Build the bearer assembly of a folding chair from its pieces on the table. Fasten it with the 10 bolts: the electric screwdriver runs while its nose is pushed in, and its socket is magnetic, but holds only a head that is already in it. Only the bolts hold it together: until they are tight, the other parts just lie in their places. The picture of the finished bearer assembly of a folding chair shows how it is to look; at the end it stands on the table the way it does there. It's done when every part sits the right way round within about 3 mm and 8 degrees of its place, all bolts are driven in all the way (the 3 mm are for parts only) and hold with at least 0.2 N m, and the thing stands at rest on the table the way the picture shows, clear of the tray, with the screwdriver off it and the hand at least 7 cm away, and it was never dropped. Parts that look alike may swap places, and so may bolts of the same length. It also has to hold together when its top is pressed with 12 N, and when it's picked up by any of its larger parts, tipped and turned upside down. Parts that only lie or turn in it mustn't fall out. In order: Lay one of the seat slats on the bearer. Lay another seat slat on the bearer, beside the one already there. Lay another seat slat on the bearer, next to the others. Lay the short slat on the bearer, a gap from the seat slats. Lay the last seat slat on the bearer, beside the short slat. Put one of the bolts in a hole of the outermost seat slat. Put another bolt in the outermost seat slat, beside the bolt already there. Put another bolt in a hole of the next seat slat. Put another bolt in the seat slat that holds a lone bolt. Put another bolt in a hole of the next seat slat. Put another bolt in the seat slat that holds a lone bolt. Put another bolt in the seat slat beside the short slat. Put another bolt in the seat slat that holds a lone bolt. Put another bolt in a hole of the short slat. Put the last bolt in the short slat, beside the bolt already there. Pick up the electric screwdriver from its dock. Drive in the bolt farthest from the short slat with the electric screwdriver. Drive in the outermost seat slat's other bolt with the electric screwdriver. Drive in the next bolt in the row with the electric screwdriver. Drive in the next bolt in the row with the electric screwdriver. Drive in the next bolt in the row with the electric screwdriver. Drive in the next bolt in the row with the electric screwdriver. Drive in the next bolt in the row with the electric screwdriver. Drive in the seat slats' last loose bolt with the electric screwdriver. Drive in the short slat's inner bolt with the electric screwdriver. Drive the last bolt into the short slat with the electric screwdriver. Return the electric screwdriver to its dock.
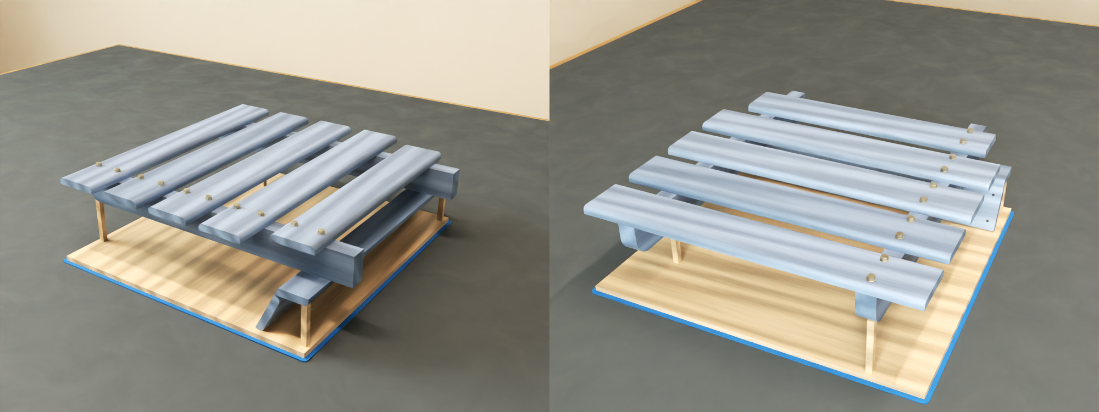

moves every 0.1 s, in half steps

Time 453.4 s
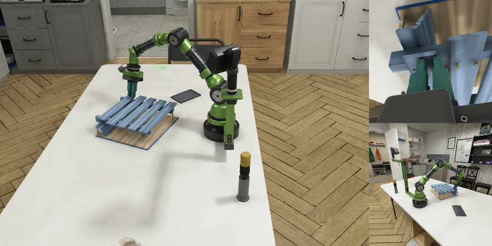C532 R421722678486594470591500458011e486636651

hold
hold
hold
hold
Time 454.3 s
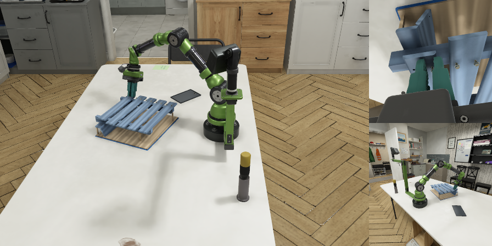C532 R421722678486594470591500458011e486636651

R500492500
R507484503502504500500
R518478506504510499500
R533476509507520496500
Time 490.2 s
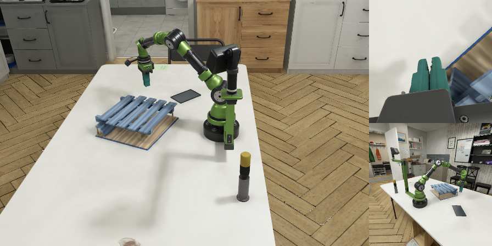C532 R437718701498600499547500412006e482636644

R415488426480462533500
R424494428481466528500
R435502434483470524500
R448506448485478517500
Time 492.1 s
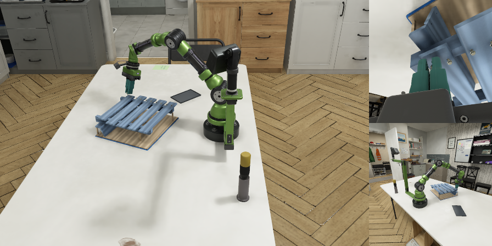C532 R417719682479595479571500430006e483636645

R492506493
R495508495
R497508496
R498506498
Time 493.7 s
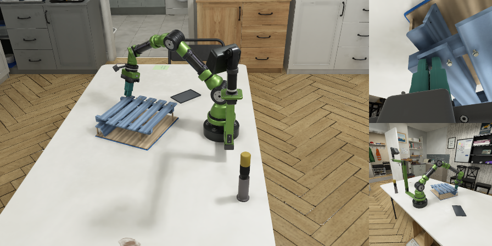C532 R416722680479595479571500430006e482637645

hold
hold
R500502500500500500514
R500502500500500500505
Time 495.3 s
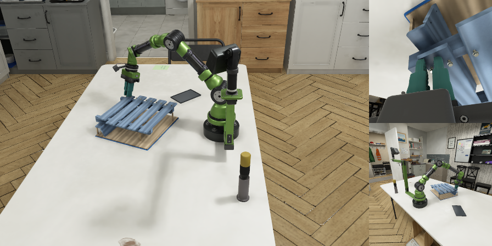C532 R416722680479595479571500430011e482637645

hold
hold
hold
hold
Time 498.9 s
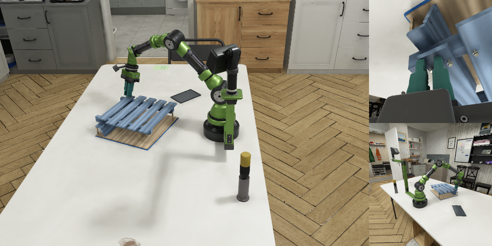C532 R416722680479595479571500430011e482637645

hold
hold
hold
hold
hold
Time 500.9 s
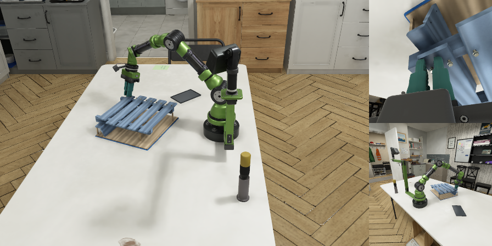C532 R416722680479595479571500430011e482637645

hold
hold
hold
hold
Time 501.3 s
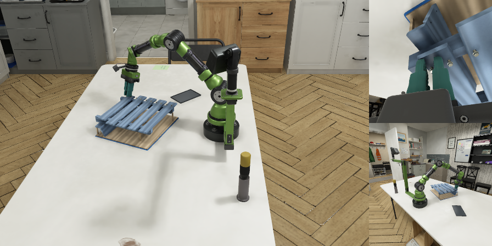C532 R416722680479595479571500430011e482637645

hold
hold
hold
hold
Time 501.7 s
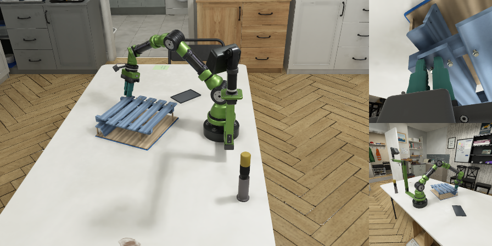C532 R416722680479595479571500430011e482637645

hold
hold
hold
hold
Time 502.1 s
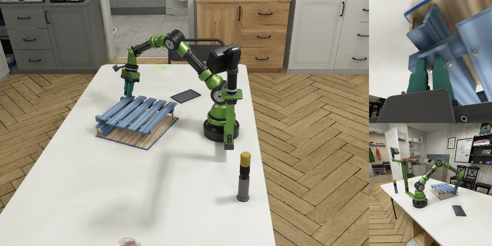C532 R416722680479595479571500430011e482637645

hold
hold
hold
hold
hold
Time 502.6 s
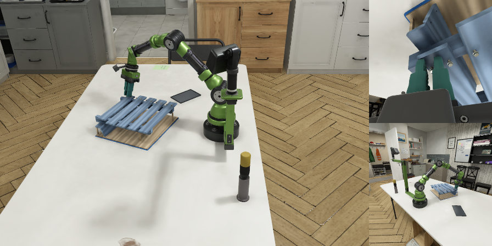C532 R416722680479595479571500430011e482637645

hold
hold
hold
hold
hold
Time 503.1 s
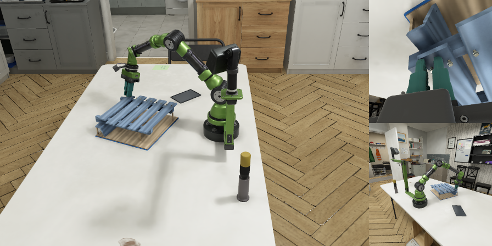C532 R416722680479595479571500430011e482637645

hold
hold
hold
hold
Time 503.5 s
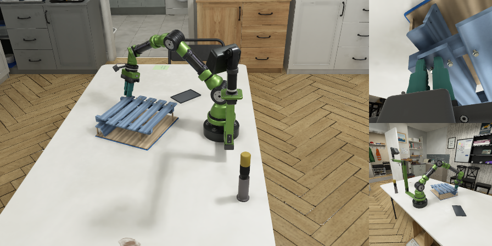C532 R416722680479595479571500430011e482637645

hold
hold
hold
hold
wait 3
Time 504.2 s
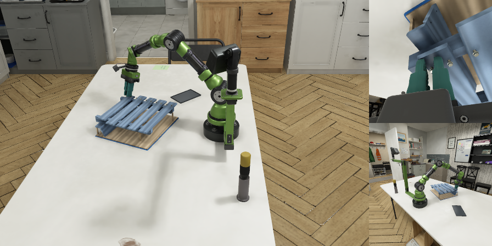C532 R416722680479595479571500430011e482637645

hold
hold
hold
hold
hold
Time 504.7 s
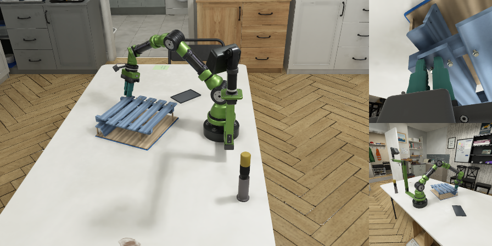C532 R416722680479595479571500430011e482637645

hold
hold
hold
hold
hold
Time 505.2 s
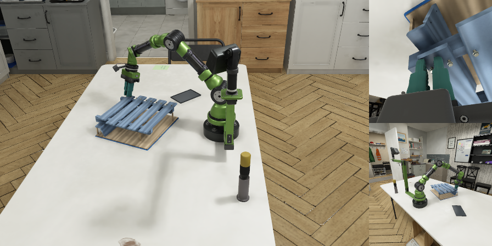C532 R416722680479595479571500430011e482637645

hold
hold
hold
hold
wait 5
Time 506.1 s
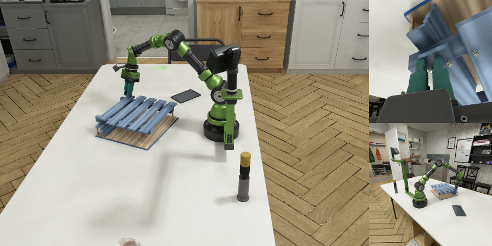C532 R416722680479595479571500430011e482637645

hold
hold
hold
hold
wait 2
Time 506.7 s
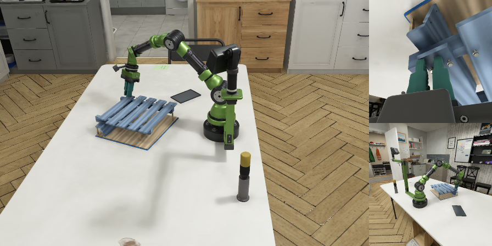C532 R416722680479595479571500430011e482637645

hold
hold
hold
hold
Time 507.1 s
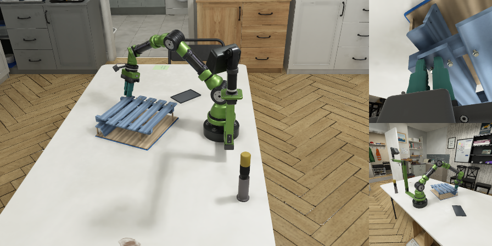C532 R416722680479595479571500430011e482637645

hold
hold
hold
hold
hold
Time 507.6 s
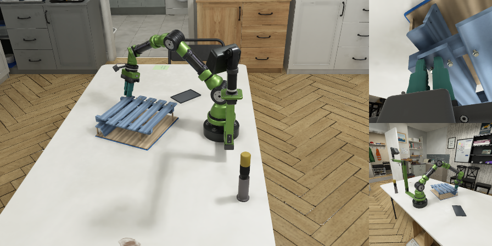C532 R416722680479595479571500430011e482637645

hold
hold
hold
hold
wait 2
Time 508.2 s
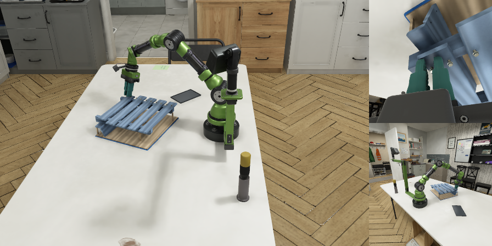C532 R416722680479595479571500430011e482637645

hold
hold
hold
hold
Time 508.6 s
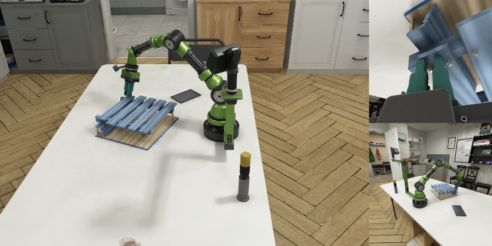C532 R416722680479595479571500430011e482637645

hold
hold
hold
hold
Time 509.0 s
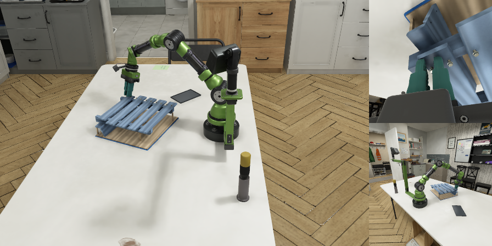C532 R416722680479595479571500430011e482637645

hold
hold
hold
hold
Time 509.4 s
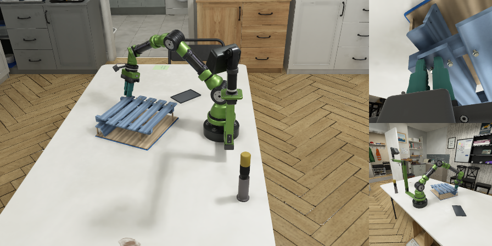C532 R416722680479595479571500430011e482637645

hold
hold
hold
hold
hold
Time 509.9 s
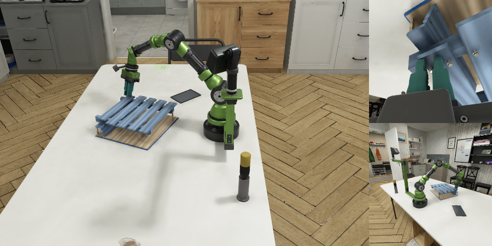C532 R416722680479595479571500430011e482637645

hold
hold
hold
hold
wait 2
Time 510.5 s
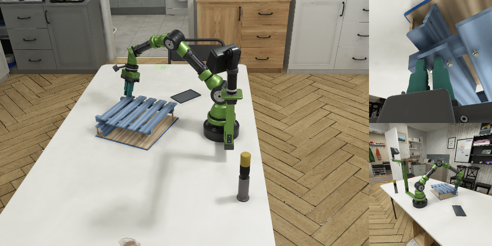C532 R416722680479595479571500430011e482637645

hold
hold
hold
hold
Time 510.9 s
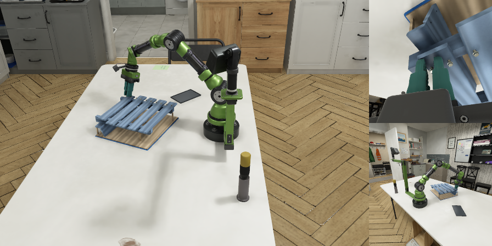C532 R416722680479595479571500430011e482637645

hold
hold
hold
hold
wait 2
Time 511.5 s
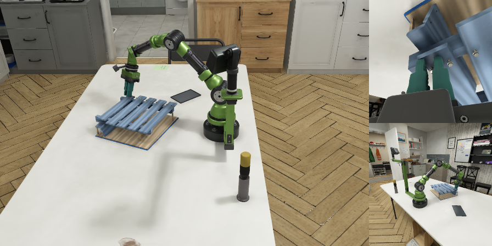C532 R416722680479595479571500430011e482637645

hold
hold
hold
hold
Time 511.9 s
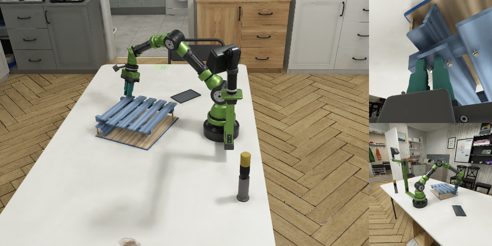C532 R416722680479595479571500430011e482637645

hold
hold
hold
hold
hold
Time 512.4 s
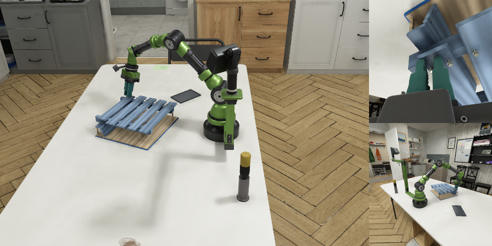C532 R416722680479595479571500430011e482637645

hold
hold
hold
hold
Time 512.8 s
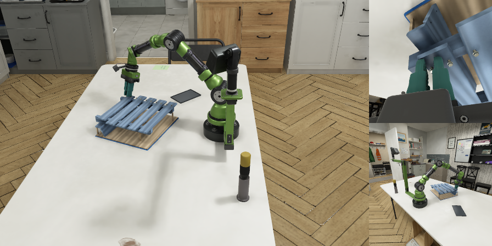C532 R416722680479595479571500430011e482637645

hold
hold
hold
hold
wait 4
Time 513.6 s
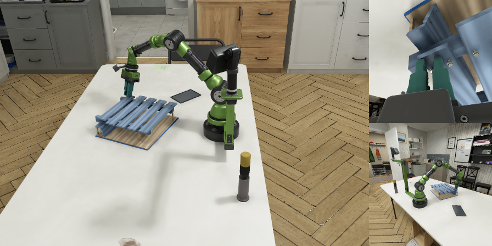C532 R416722680479595479571500430011e482637645

hold
hold
hold
hold
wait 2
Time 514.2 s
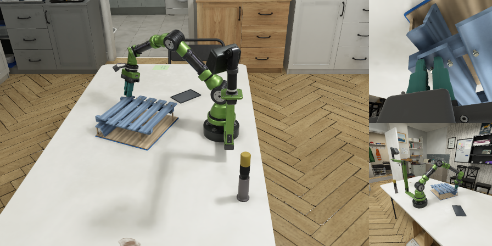C532 R416722680479595479571500430011e482637645

hold
hold
hold
hold
hold
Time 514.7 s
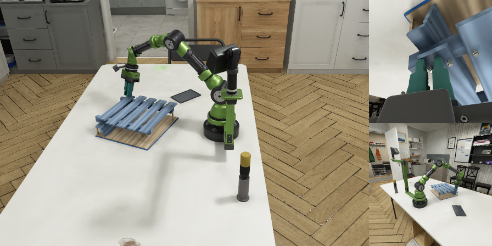C532 R416722680479595479571500430011e482637645

hold
hold
hold
hold
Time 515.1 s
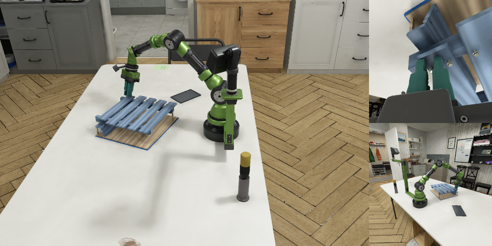C532 R416722680479595479571500430011e482637645

hold
hold
hold
hold
hold
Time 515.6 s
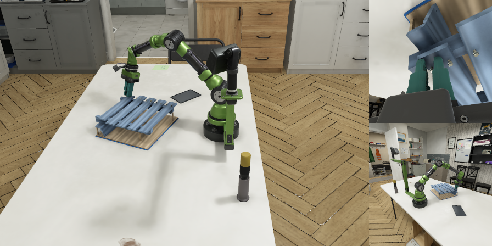C532 R416722680479595479571500430011e482637645

hold
hold
hold
hold
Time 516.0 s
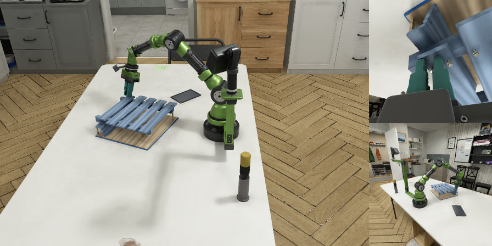C532 R416722680479595479571500430011e482637645

hold
hold
hold
hold
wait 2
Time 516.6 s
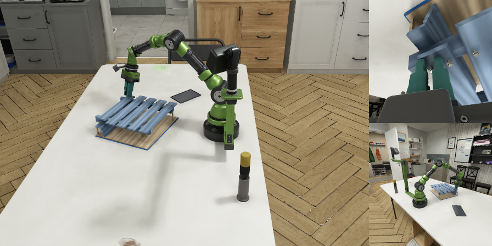C532 R416722680479595479571500430011e482637645

hold
hold
hold
hold
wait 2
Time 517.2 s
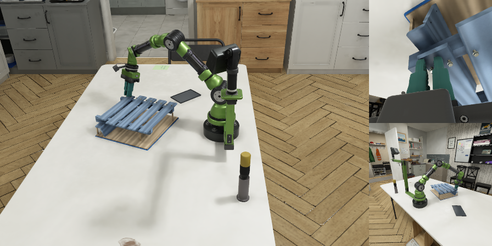C532 R416722680479595479571500430011e482637645

hold
hold
hold
hold
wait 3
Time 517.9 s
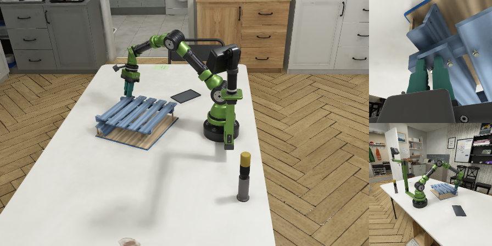C532 R416722680479595479571500430011e482637645

hold
hold
hold
hold
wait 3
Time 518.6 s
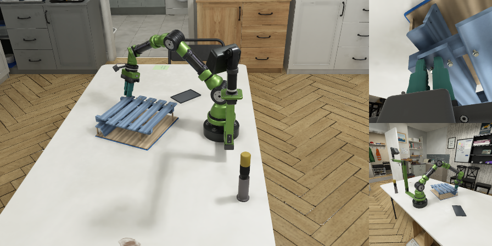C532 R416722680479595479571500430011e482637645

hold
hold
hold
hold
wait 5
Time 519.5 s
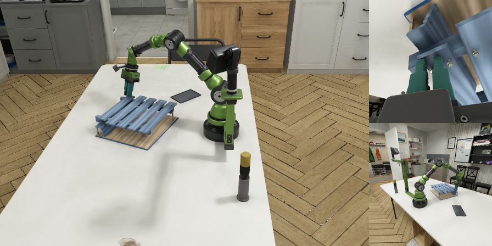C532 R416722680479595479571500430011e482637645

hold
hold
hold
hold
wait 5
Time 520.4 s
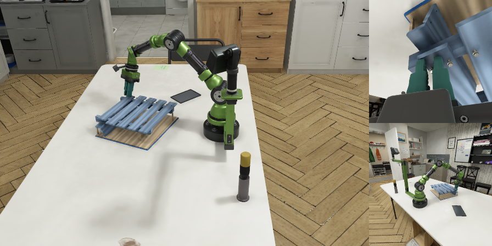C532 R416722680479595479571500430011e482637645

hold
hold
hold
hold
hold
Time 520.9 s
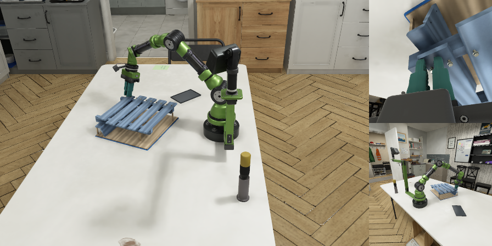C532 R416722680479595479571500430011e482637645

hold
hold
hold
hold
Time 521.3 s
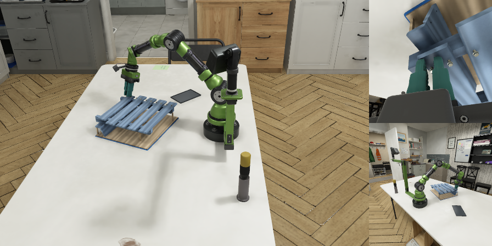C532 R416722680479595479571500430011e482637645

hold
hold
hold
hold
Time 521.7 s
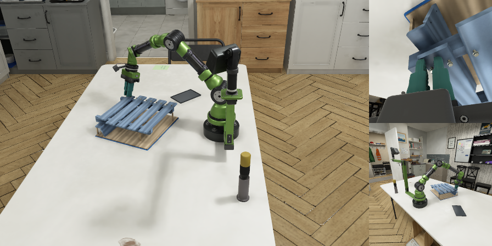C532 R416722680479595479571500430011e482637645

hold
hold
hold
hold
